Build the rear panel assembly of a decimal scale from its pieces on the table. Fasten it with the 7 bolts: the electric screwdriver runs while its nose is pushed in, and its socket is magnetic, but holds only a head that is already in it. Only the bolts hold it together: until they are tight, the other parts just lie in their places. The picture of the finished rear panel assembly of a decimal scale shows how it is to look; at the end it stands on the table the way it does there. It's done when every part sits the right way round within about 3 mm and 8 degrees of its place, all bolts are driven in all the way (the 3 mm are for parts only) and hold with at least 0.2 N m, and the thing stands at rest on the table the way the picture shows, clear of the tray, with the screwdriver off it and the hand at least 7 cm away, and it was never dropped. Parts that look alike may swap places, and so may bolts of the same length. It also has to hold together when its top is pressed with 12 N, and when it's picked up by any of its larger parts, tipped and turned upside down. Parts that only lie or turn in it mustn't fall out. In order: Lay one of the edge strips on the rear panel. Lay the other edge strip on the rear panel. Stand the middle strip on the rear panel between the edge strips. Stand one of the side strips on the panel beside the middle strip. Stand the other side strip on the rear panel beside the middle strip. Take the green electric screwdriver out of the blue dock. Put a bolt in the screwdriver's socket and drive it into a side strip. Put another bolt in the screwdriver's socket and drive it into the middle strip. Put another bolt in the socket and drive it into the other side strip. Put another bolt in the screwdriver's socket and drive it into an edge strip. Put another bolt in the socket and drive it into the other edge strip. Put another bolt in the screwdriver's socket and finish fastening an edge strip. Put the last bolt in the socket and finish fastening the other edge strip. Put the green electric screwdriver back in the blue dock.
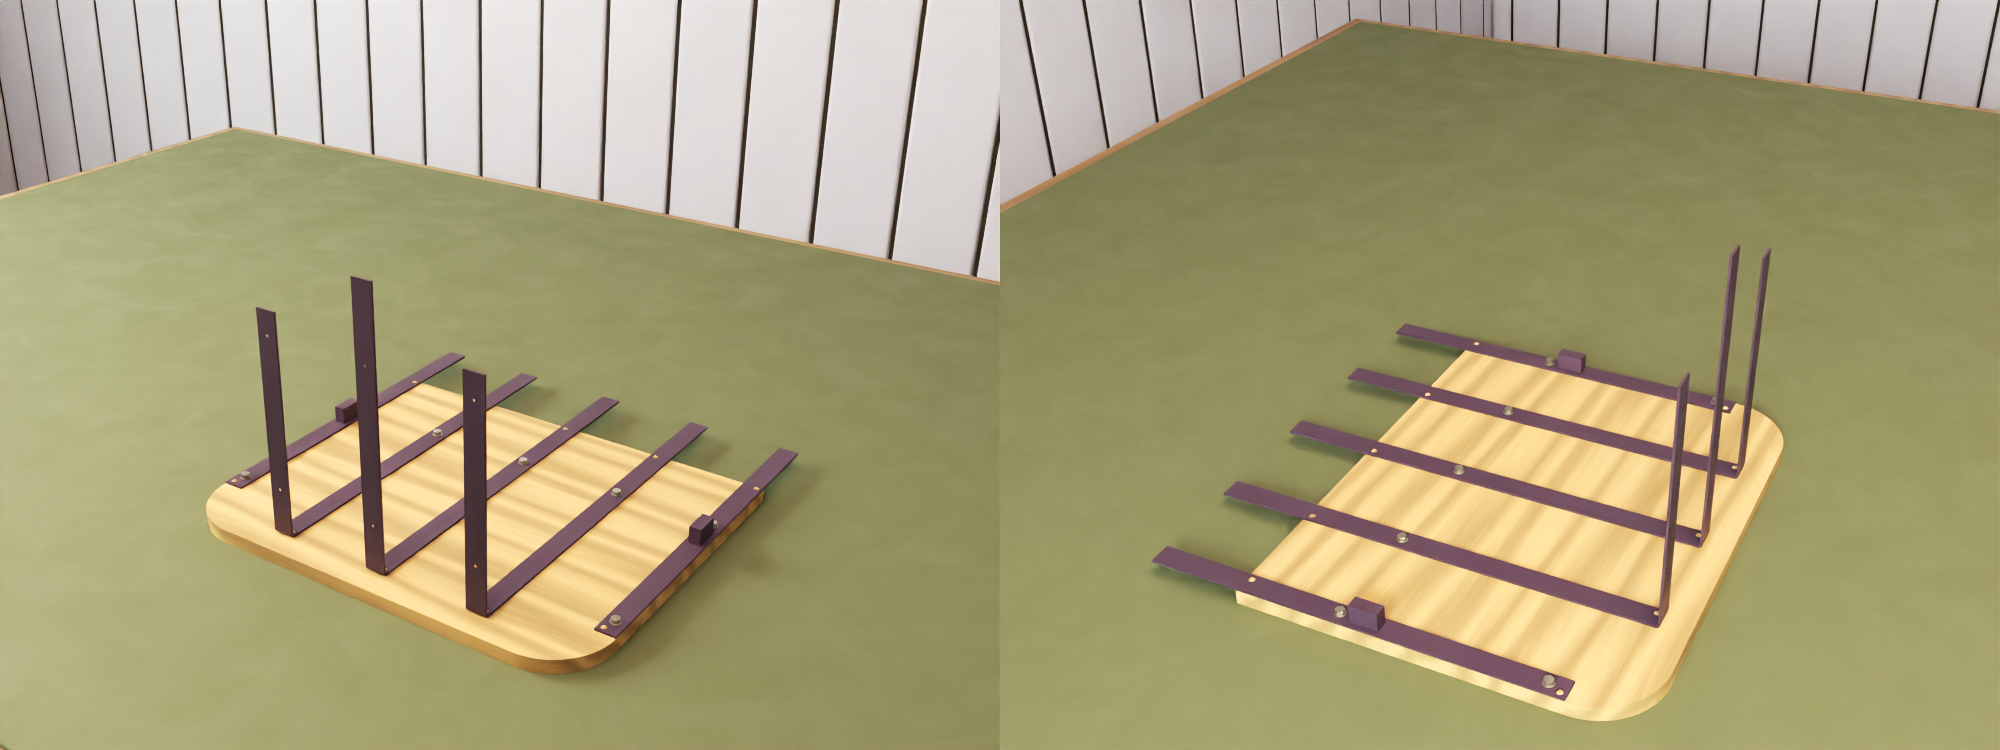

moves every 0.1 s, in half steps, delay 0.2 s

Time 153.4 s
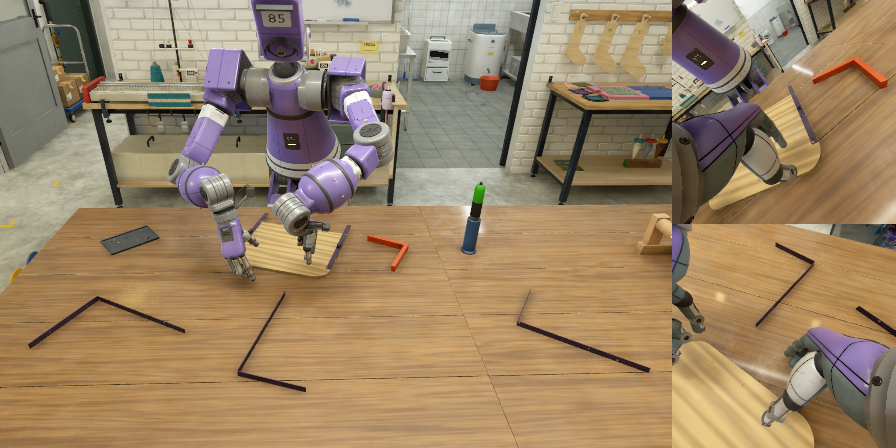C530 R448683517534584542501544410091t516493624i520605625m504593626r488588624e389648580 L488678517503600502486503401018t515477624i515430625m506457574r490459566e528606537

hold
hold
hold
hold
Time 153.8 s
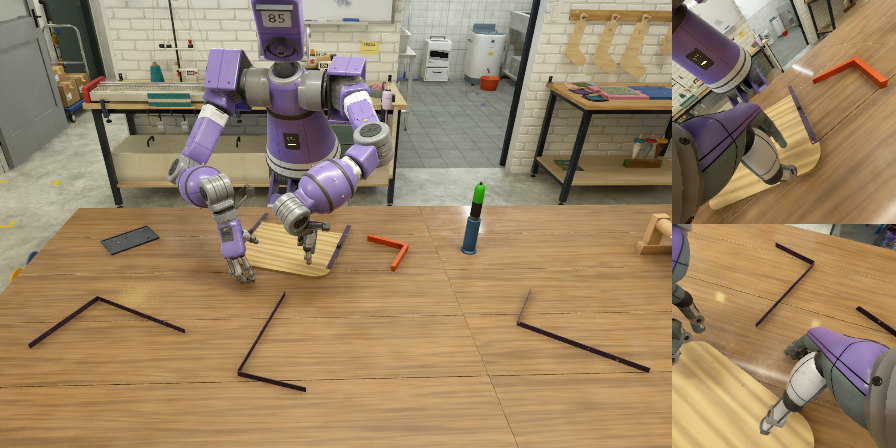C530 R448683517534584542501544410096t515488623i521606624m504606625r487607622e389648580 L488678517503600502486503401018t515477624i515430625m506457574r490459566e528606537

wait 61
Rt500506501i500499500m500498500r500498500
R499498499t500512501i500493501m500492500r500493500 L501500499500496500500
R496496499499502501500t500515501i500488501m500488500r500488500 L504498496500488500500
R492494497t500513500i500486500m500488500r500489500 L507498493499480501500
R487492496497504503500t500513500i500488500m500488500r500489500 L510496493497474500500
R485490493496504504500t500513500i500488500m500488500r500489500 L511496492497470500500
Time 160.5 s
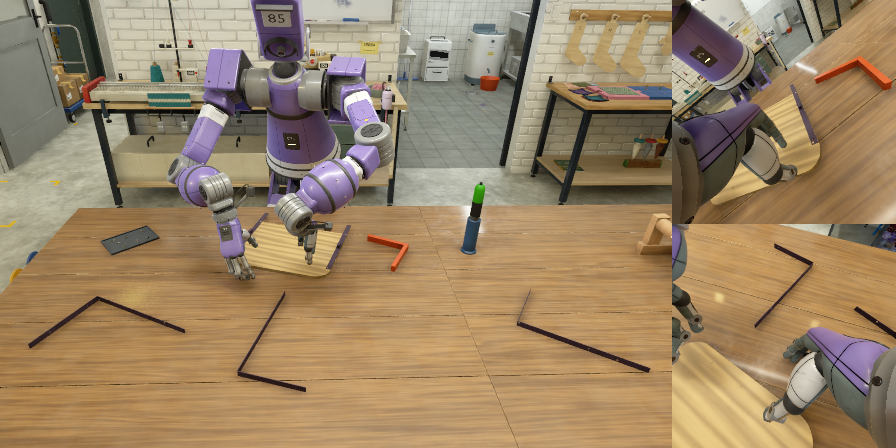C530 R448683517534585541500544410079t515502624i521595625m504596625r488597622e389648580 L489678516503600502492503400018t515477624i515430625m506457574r490459566e529606538

R485488493496504504500t500514500i500487500m500488500r500489500 L513496490499466501500
R485488493496504504500t500512500i500488500m500488500r500489500 L514496489497464503500
R483490494496504504500t500508500i500489500m500488500r500488500 L514494489497464500500
R483490494496504504500t500501500i500495500m500495500r500489500 L514494489497464500500e531490509
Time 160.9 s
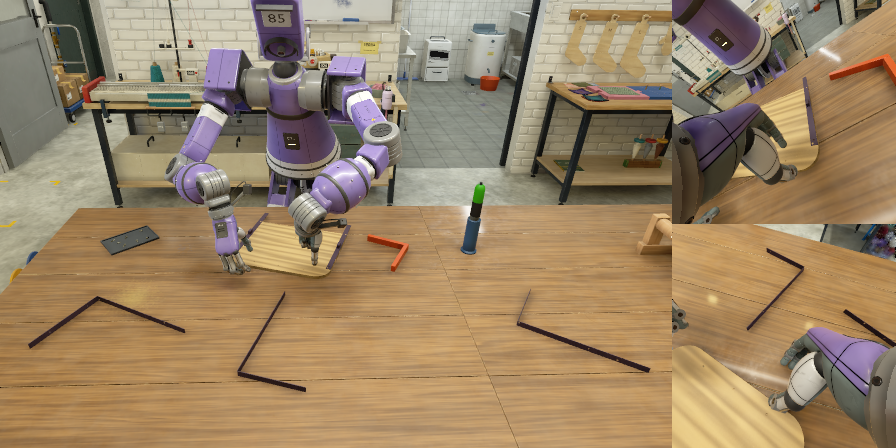C530 R444680515533587538496541409046t515518624i521578625m504581625r488583622e387647580 L492677515502600501515501401018t515477624i515430625m506457574r490459566e534607539

R482490493496506504500t500502500i500496500m500495500r500494500 L514494489497464503500
R480490491496506504500t500503500m500499500r500497500 L514492489497462503500
R480490488497504506500t500512497i500493498m500497499 L514492489499464501500
R479490490497504506500t501519495i500489497m500494498 L516492488497464500500
